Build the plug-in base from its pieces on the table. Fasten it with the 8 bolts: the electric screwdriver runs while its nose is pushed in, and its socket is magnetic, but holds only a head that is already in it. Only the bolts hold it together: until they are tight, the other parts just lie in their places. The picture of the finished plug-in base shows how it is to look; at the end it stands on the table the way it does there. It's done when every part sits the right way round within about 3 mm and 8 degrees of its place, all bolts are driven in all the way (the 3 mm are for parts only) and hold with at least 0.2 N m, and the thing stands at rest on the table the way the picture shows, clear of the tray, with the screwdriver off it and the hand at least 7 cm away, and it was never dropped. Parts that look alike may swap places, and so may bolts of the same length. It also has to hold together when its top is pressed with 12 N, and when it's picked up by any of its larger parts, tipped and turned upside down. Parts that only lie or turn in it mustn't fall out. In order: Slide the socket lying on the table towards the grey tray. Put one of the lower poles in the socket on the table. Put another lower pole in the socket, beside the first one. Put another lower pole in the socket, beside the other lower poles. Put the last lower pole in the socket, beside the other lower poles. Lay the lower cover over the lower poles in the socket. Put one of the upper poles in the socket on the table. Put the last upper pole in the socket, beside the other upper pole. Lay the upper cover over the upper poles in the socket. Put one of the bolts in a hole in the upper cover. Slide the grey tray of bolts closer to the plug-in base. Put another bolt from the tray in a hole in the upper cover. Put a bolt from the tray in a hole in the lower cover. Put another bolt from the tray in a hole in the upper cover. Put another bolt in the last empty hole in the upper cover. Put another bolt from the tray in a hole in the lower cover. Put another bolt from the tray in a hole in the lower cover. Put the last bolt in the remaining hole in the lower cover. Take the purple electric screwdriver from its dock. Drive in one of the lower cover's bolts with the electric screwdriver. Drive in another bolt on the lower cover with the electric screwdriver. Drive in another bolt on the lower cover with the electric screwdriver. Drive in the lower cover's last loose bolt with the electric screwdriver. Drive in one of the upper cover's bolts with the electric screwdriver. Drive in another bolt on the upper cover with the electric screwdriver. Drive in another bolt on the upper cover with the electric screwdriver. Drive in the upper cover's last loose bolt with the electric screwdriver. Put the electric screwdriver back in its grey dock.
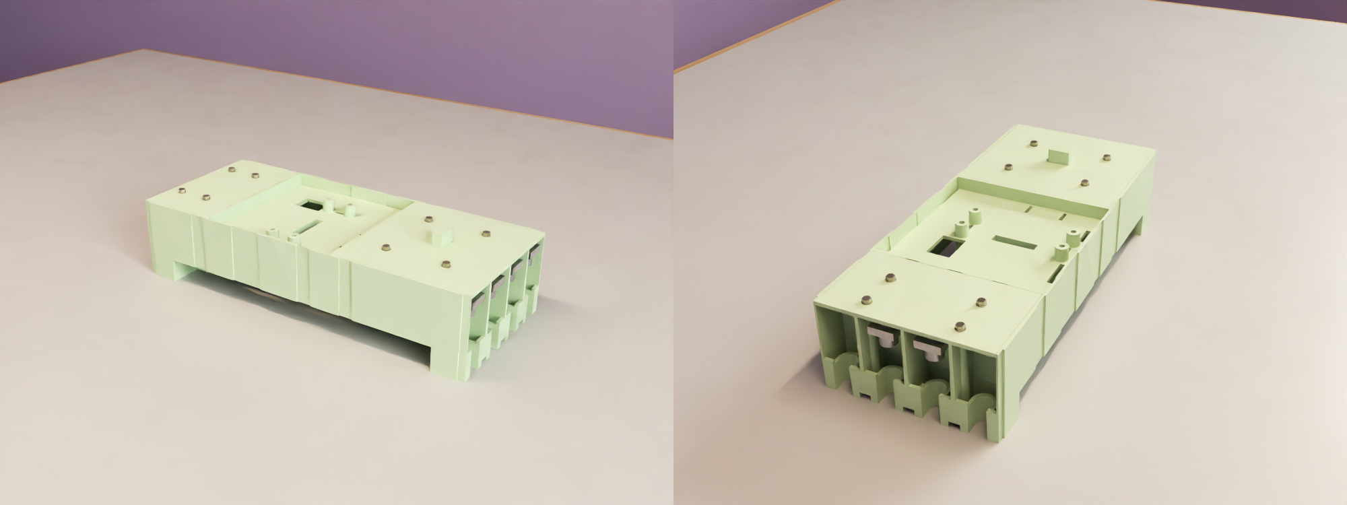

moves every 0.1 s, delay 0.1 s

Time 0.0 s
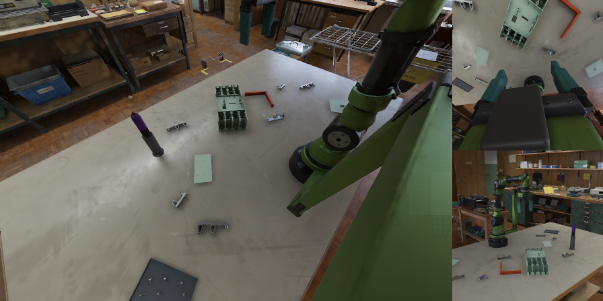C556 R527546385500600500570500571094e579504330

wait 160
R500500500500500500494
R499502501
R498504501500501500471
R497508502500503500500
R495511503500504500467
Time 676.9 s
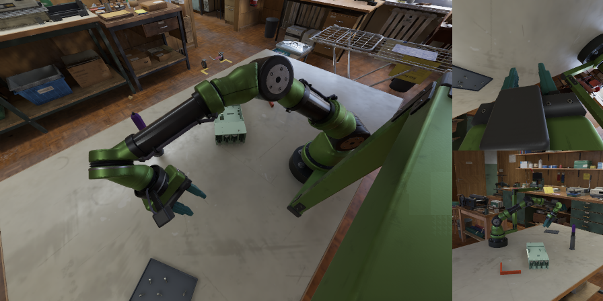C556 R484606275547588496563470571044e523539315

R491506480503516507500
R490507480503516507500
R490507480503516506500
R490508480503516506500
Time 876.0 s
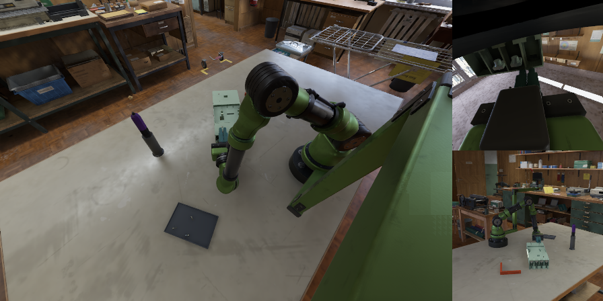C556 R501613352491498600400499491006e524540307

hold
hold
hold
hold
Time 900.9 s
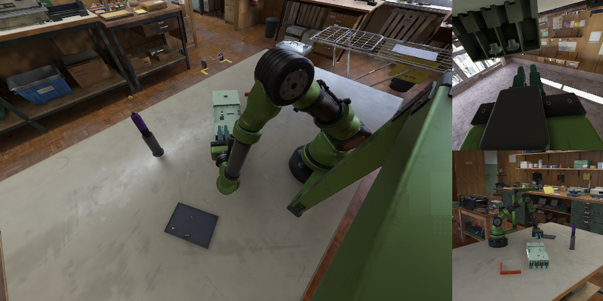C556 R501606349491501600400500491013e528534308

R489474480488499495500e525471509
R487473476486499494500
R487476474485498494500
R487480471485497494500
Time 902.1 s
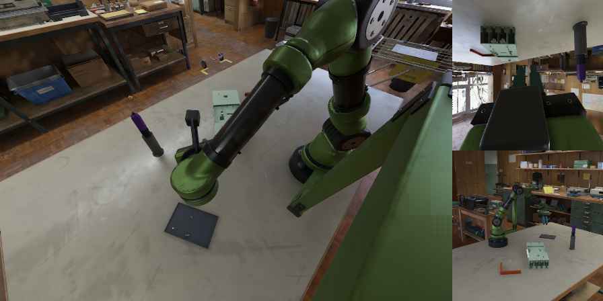C556 R486589312488564576405514474013e546516312

R491512467485495496500
R491516467484495496500
R492519466484495496500
R492523466485494497500
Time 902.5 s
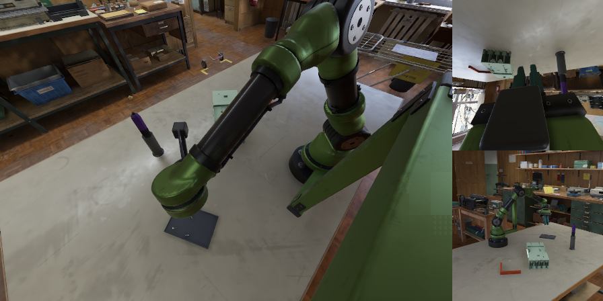C556 R482595298488580558408513463013e542519314

R493527466485494497500
R494530466485494497500
R494532465485494498500
R495534467486495498500
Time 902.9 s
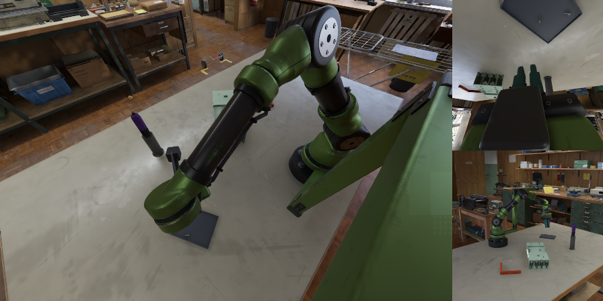C556 R479607283488592538412508453013e535524315

R496535471487495499500
R498533478490496499500
R499529486493497499500
R500521493e490512504
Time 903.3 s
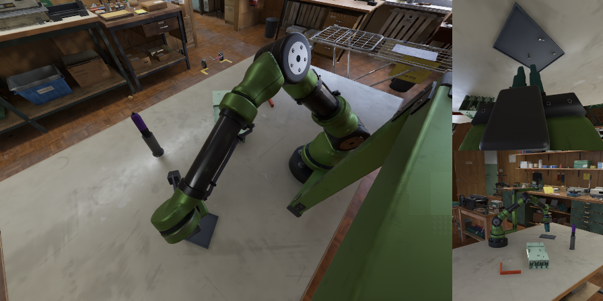C556 R478621271488597521415502447013e528532315

R501514498
R500507500
hold
hold
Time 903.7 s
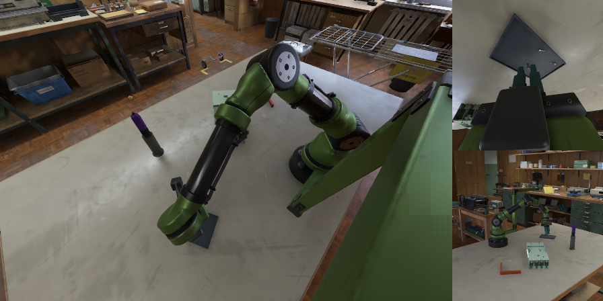C556 R478626270488597519416500446013e525536316

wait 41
R499500501
R497501504
R495504507
R493506510
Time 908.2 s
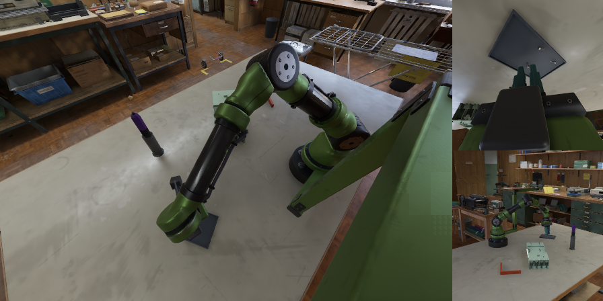C556 R477627271488597519416500446013e525536316

R492508511
R494509509
R497509506
R499508502
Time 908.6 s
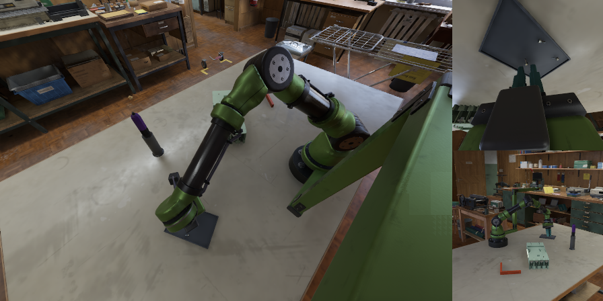C556 R474630275488597519416500446013e524538318

R500505500
R500503500
R500502500
hold
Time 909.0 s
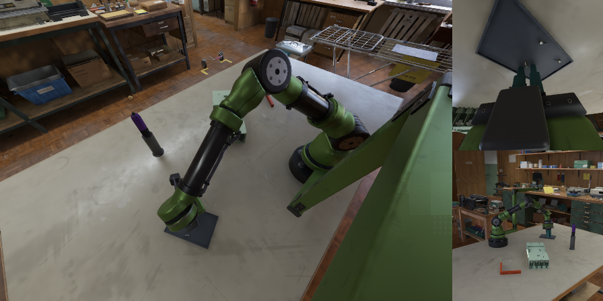C556 R474633276488597519416500446013e523539318

hold
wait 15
R500500500499500500487
hold
hold
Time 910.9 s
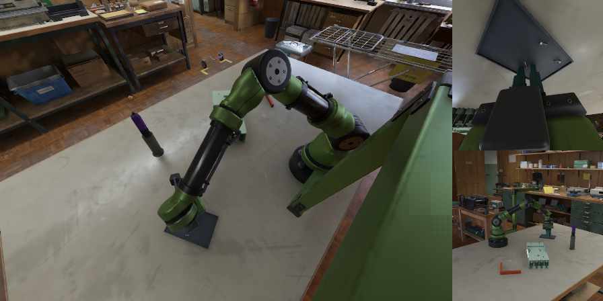C556 R474633276488598519416500446011e523539318

hold
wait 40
R500499500
R500496500
R501491500500501500500
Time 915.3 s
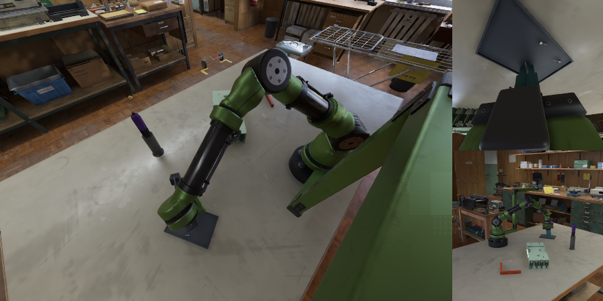C556 R474632276488598519416500446006e523539319

R501486504500504499500
R502483510500507497500
R502485516499511495500
R502488520499515494500
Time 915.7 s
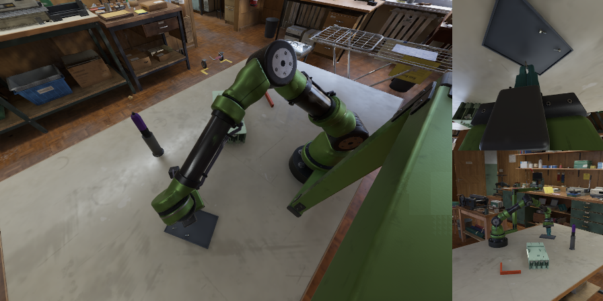C556 R475626278492598519412502452006e525536320

R504491522499516494500
R505492522500517494500
R506492522499517493500
R507491523499517493500
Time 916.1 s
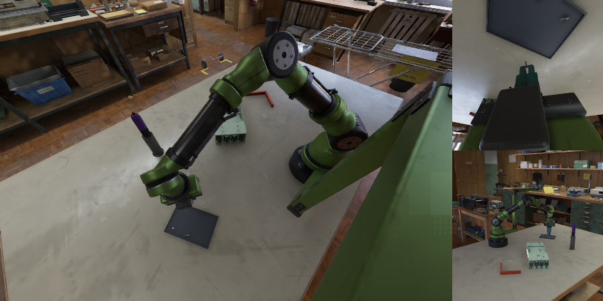C556 R477622288506598518404510476006e526534324

R507492522499517493500e502500515
R507493520499517493500
R507493520499517493500
R507492519499517493500
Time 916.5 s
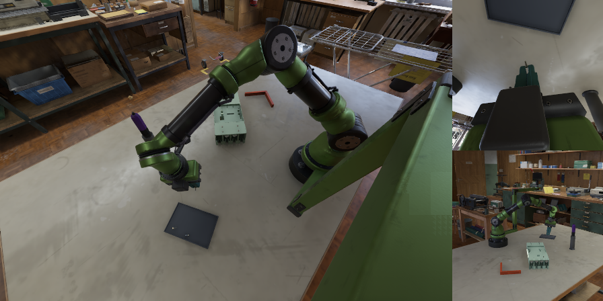C556 R480619297520597513402520501006e528534331

R507493518499517493500
R507494517499516493500
R507494516499516493500
R507494515499517493500
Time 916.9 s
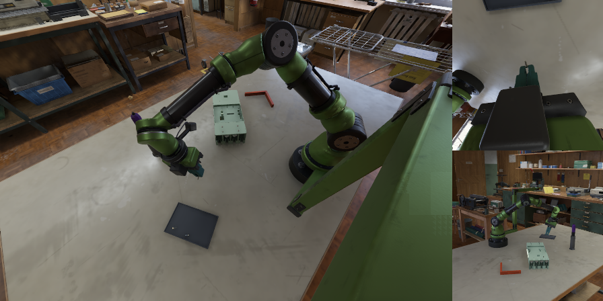C556 R483615305532595504408530525006e529534335

R506494515498517493500
R506494515498517493500
R506495514498516493500
R505495514499516493500
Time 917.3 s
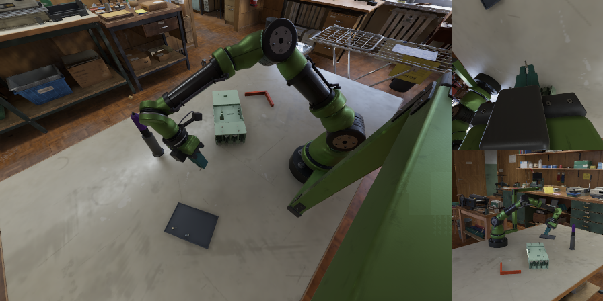C556 R486613312542591492421540546006e530534340

R504495513499516493500
R504495512498516493500
R503495512498516493500
R503495512498516493500
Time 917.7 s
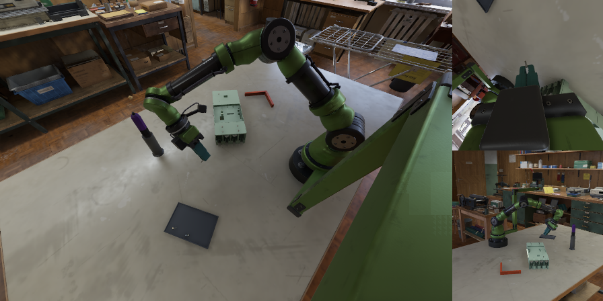C556 R487610317547585479439549563006e531535345

R503495513498516493500
R503495513498516493500e505504514
R502495512498516493500
R502495511498516493500
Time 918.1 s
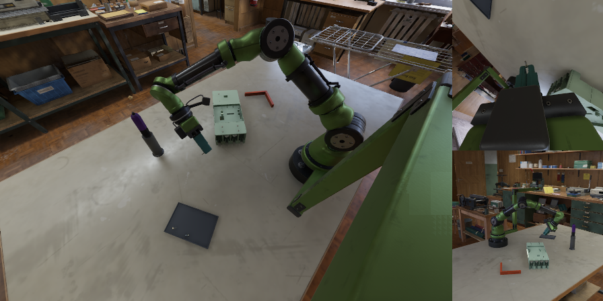C556 R489608323549579464462556573006e533536350

R502495512498515493500
R501495512498515493500
R501495513498516493500
R501496514498516493500
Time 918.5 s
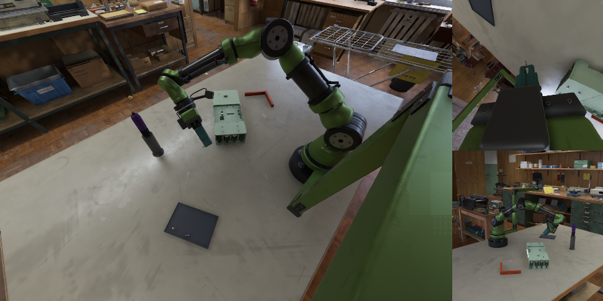C556 R489606328547573450486562578006e535537355

R501496514497516492500
R500496514497516492500
R499496515497516493500
R499497516497515493500
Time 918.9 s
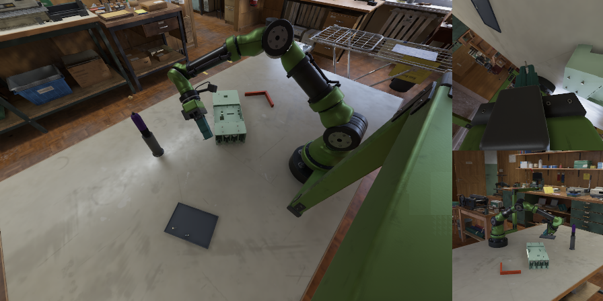C556 R489604335541566437513565575006e537538360

R500497516497515492500
R500498516497516492500
R499498517497516492500
R498498517496515492500
